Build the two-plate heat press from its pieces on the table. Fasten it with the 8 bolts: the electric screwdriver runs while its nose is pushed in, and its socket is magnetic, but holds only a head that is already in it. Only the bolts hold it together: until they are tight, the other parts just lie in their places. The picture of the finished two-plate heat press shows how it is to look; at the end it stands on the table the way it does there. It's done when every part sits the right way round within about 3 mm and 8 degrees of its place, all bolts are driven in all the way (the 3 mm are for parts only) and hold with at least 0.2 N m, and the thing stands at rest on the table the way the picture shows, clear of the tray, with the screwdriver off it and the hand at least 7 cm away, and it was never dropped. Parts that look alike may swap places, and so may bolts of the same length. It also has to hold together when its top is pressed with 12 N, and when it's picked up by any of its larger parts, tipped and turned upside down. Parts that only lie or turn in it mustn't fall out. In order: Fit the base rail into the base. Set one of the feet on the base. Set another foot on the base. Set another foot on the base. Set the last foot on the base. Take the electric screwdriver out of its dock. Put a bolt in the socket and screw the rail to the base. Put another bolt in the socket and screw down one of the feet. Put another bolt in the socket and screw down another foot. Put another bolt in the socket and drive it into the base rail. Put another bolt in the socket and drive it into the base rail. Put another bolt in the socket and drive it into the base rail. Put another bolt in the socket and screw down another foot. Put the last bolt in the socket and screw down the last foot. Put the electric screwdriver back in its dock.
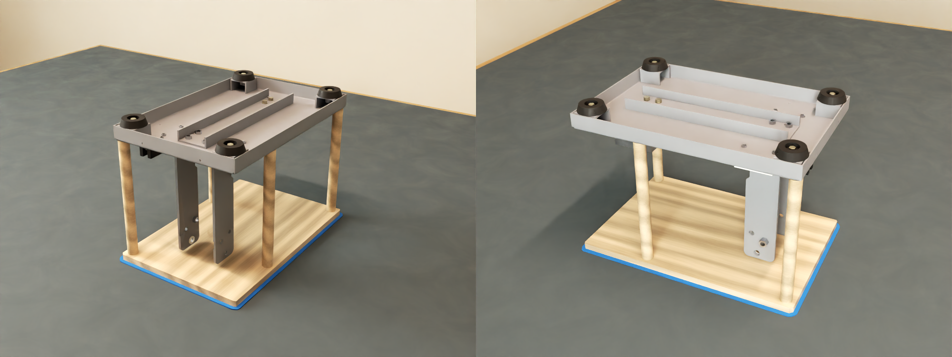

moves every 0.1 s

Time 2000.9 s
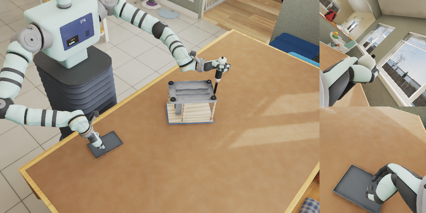C546 R430771456510582556547546425003t515528591i515551591m505537562e343702446 L572692491551492414414504449000t530445586i517470559m505471559e499697583

hold
hold
hold
Lm500490488
hold
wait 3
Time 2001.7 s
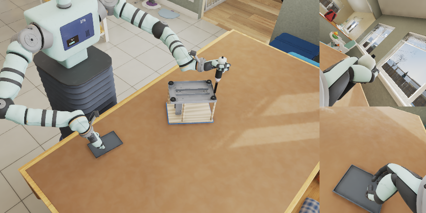C546 R431771456510582557547546425003t515528591i515551591m505537562e343702446 L572692491551491414414504449000t530445586i517470559m505471559e499697583

B499506500
B498517500
L501498505 B497528500
B496539501
B496548501
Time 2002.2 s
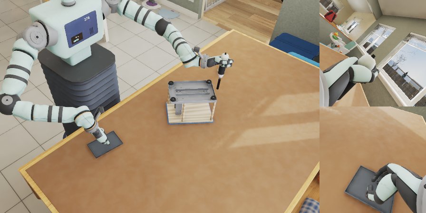C546 R437771465510582557547546425003t515528591i515551591m505537562e350702455 L578692500551492414414504449000t530445586i517470559m505471559e505697593

B495556501
B494561501
B493563501
Lm499490488 B493563501
B494562501
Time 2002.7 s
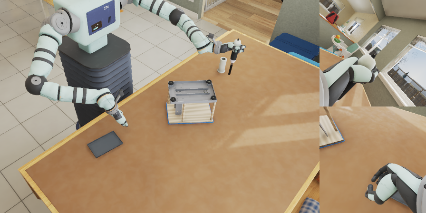C546 R454771491510582557547546425003t515528591i515551591m505537562e369702483 L595692526551491415414504448000t530445586i517470559m505471559e524697620

B495558501
B495551501
B495543501
Lm501490488 B496533501
B498522500
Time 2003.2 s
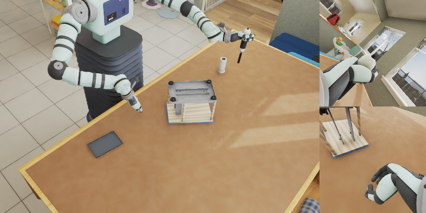C546 R472771516509582556547546425003t515528591i515551591m505537562e384702504 L613692553551491415415503448000t530445586i516470559m504471559e538697642

B499510500
hold
hold
hold
hold
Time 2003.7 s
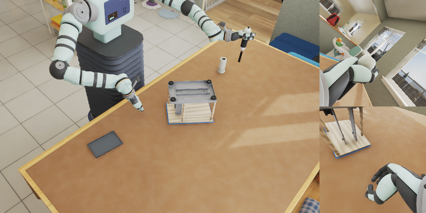C546 R472772517510582557547546425003t515528591i515551591m505537562e385702506 L613692553551492415415504448000t530445586i516470559m505471559e540697644

hold
hold
hold
hold
hold
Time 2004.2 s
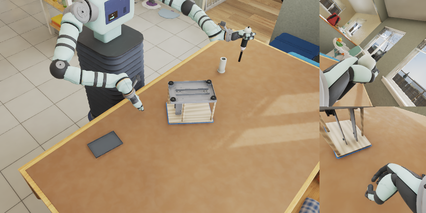C546 R472771518509582557547546425003t515528591i515551591m505537562e385702506 L613692554552491415415504448000t530445586i516470559m505471559e540697644

hold
hold
hold
hold
L498498503
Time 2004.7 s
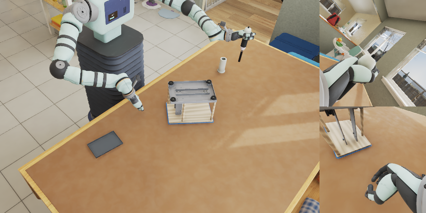C546 R472771518509582557547546425003t515528591i515551591m505537562e385702506 L613692554552491415415504448000t530445586i516470559m505471559e539697644

L497501507500501500500
L496505513500502500500
L494510523501503500500
L491514532501504500500
L489518538500506500500
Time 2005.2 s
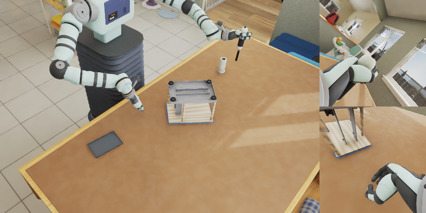C546 R472771517510582557547546425003t515528591i515551591m505537562e385702506 L611697563548492413413504452000t530445586i516470559m505471559e541700657

L488521541500506501500
L487522541500506500500
L488520539500506500500e495504543
L489519536501506500500
L490516531501505500500
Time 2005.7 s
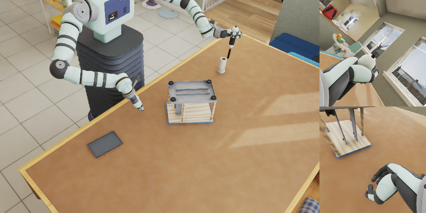C546 R472771518510582557547546425003t515528591i515551591m505537562e385702506 L604709584538492408408503461000t530445586i516470559m505471559e539704681

L493510523500504500500
L496505514
L497501506
hold
hold
